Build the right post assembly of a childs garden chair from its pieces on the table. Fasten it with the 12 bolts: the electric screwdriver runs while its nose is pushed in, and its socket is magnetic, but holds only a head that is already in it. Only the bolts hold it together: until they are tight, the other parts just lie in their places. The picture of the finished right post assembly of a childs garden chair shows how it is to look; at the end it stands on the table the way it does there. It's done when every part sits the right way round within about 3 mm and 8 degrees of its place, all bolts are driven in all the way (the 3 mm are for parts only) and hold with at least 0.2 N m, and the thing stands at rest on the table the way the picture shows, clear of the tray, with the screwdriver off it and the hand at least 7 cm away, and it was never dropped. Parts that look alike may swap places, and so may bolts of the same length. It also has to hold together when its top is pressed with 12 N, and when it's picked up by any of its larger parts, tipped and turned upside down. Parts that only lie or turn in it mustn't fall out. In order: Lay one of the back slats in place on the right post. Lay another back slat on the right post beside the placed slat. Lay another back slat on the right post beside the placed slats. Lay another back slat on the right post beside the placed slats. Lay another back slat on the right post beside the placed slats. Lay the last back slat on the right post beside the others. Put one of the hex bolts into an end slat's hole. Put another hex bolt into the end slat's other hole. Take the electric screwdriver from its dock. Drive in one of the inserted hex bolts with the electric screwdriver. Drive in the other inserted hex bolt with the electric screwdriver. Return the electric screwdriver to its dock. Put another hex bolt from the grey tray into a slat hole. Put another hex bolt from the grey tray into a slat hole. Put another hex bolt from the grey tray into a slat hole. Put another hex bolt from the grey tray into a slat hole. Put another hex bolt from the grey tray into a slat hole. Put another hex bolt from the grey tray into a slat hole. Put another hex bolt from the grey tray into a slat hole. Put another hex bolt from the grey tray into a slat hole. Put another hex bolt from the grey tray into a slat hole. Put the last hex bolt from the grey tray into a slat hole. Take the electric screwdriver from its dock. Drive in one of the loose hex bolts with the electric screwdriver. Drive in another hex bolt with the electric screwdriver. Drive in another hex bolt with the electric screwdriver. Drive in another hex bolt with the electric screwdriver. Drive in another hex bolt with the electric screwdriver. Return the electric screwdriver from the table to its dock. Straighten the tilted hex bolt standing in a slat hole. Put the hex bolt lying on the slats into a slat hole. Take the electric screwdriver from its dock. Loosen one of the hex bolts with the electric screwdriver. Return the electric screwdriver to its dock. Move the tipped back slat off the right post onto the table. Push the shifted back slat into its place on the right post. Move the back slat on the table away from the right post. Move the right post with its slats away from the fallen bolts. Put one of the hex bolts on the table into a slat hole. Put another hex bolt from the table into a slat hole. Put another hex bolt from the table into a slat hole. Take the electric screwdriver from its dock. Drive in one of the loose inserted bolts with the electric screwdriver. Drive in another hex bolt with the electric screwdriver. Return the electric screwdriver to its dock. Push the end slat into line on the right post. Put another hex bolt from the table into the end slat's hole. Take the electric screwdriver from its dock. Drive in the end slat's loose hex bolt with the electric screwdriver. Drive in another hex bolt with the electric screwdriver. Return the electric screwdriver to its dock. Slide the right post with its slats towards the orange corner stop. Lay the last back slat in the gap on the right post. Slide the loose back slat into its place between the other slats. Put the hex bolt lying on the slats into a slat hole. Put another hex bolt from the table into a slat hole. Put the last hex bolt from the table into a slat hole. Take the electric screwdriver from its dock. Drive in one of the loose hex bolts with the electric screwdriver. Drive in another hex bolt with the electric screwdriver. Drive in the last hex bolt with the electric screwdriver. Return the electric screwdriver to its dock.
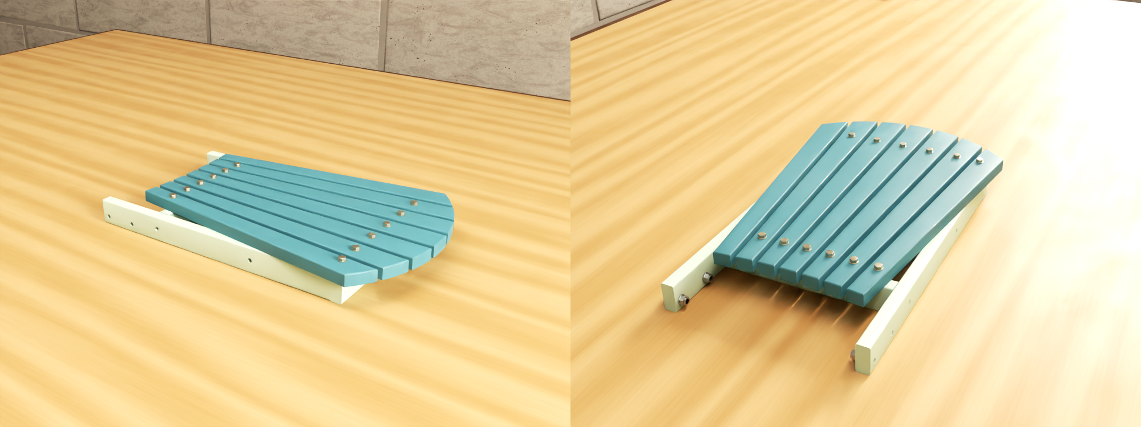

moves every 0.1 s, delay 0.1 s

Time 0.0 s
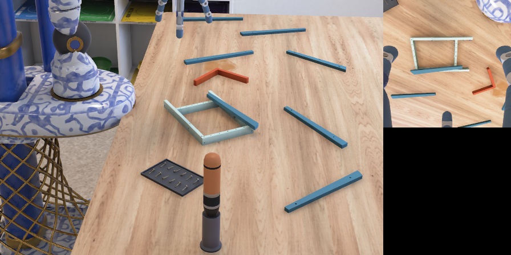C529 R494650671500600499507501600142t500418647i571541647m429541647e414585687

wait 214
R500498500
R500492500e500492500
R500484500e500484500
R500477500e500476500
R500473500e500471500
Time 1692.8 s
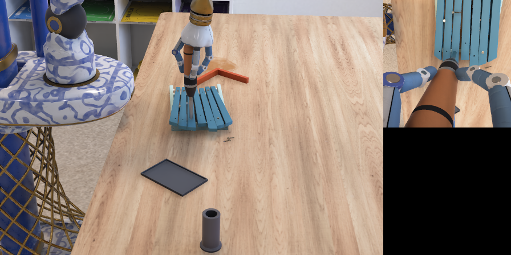C529 R500680655484599505587517454029t500475645i518511644m483513644e446569655

Rt499523488
Rt499523488
Rt499523488
Rt499523488
Rt499523488
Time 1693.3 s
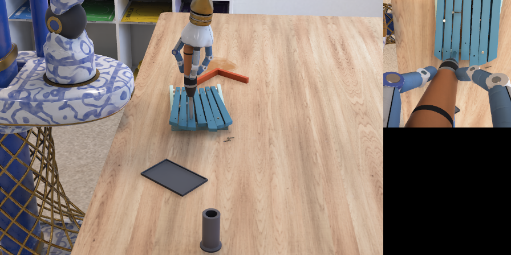C529 R500680655484599505587517454029t500475645i518511644m483513644e446569655

Rt499523488m521482485
Rt499523488
Rt499523488
Rt499523488
Rt499523488
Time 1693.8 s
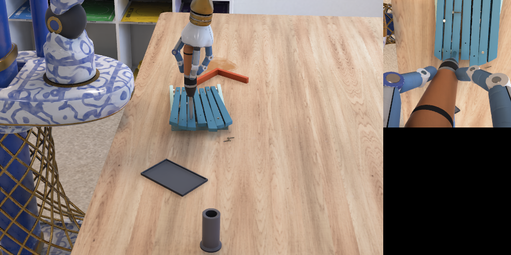C529 R500680655484599505587517454029t500475645i518511644m483513644e446569655

Rt499523488
Rt499523488
Rt499523488
Rt499523488
Rt499523488
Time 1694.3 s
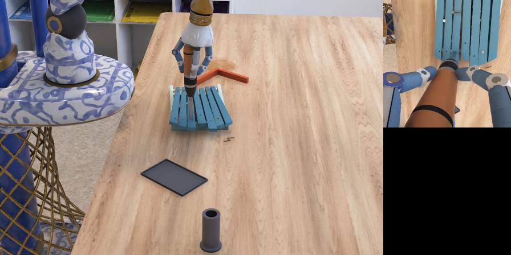C529 R500680655484599505587517454029t500475645i518511644m483513644e446569655

Rt499523488
Rt499523488
Rt499523488
Rt499523488
Rt499523488
Rt499523488
Rt499523488
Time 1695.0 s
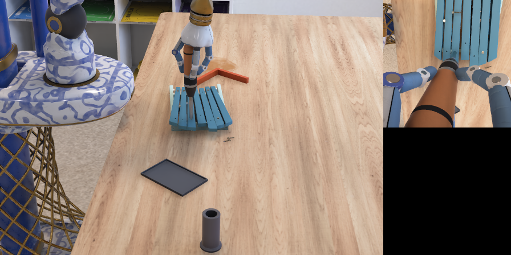C529 R500680655484599505587517454029t500475645i518511644m483513644e446569655

Rt499523488
Rt499523488
Rt499523488
Rt499523488
Rt499523488
Rt499523488
Rt499523488
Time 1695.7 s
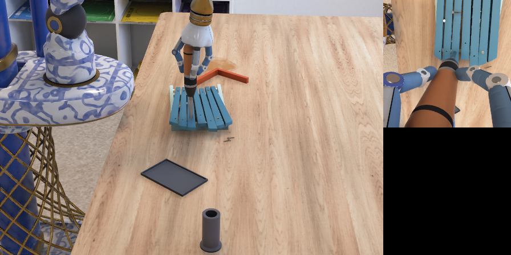C529 R500680655484599505587517454029t500475645i518511644m483513644e446569655

Rt499523488
Rt499523488
Rt499523488
Rt499523488
Rt499523488
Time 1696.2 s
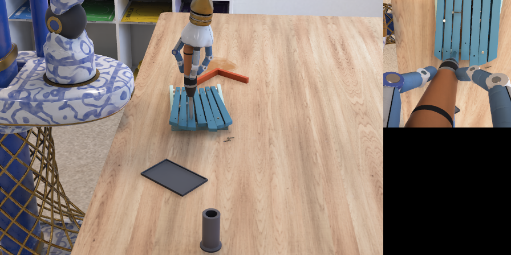C529 R500680655484599505587517455029t500475645i518511644m483513644e446569655

Rt499523488
Rt499523488
Rt499523488
Rt499523488
Rt499523488
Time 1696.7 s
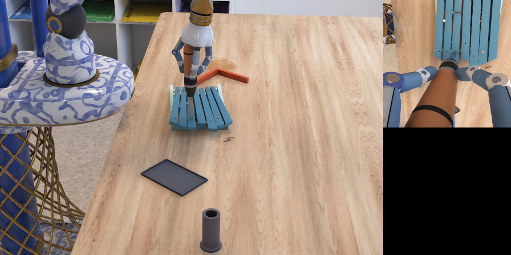C529 R500680655484599505587517455029t500475645i518511644m483513644e446569655

Rt499523488
Rt499523488
Rt499523488
Rt499523488
R499498500t499523488
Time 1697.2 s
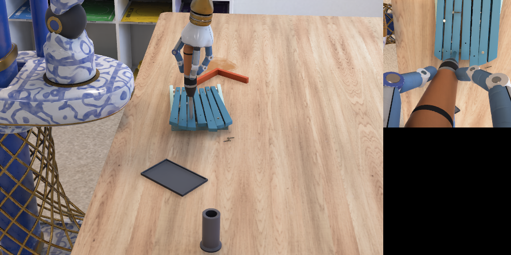C529 R500680655484599505587517455029t500475645i518511644m483513644e446569655

R498498500t499523488
Rt499523488
Rt499523488
R499499500t499523488
Rt499523488
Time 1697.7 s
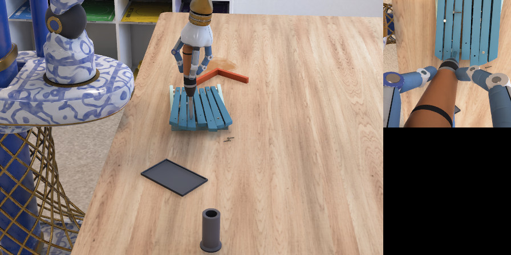C529 R500680655484599505587517454029t500475645i518511644m483513644e445568655

Rt499523488
Rt499523488
Rt499523488
Rt499523488
Rt499523488m521483486
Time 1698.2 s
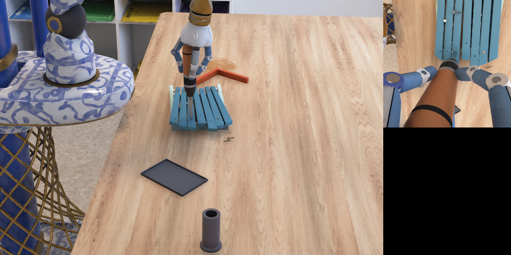C529 R500680655484599505587517454029t500475645i518511644m483513644e445568655

Rt499523488
Rt499523488
Rt499523488
Rt499523488
Rt499523488
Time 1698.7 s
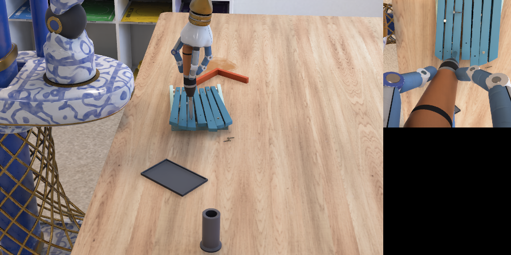C529 R500680655484599505587517454029t500475645i518511644m483513644e445568655

Rt499523488
Rt499523488
Rt499523488
Rt499523488
Rt499523488
Rt499523488
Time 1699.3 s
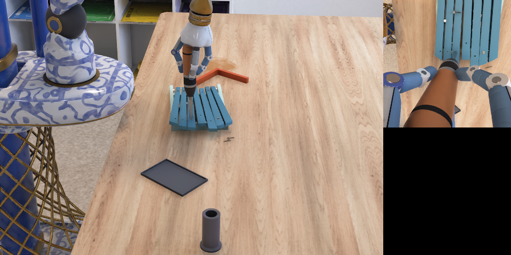C529 R500680655484599505587517454029t500475645i518511644m483513644e445568655

Rt499523488
Rt499523488
Rt499523488
Rt499523488i481490490
Rt499523488
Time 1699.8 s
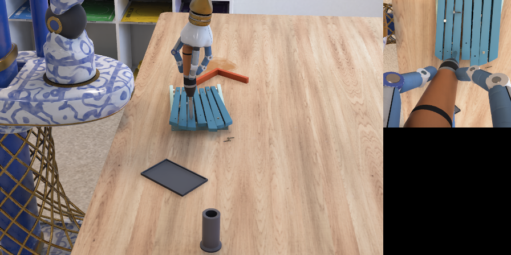C529 R500680655484599505587517454029t500475645i518511644m483513644e445568655

Rt499523488
Rt499523488
Rt499523488
Rt499523488
Rt499523488
